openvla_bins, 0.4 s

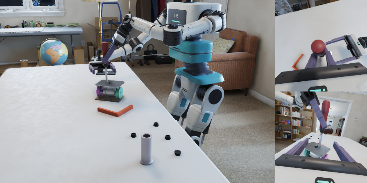R -195 -120 1554, 30 32 -90, -95 10 -28, 112. L -185 -174 1480, -56 80 21, -14 -34 93, 30. Base. Camera 572, 0 -94 -34

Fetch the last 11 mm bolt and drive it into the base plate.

128 128 128 128 128 128 222 128 129 128 128 128 128 41 128 128 128
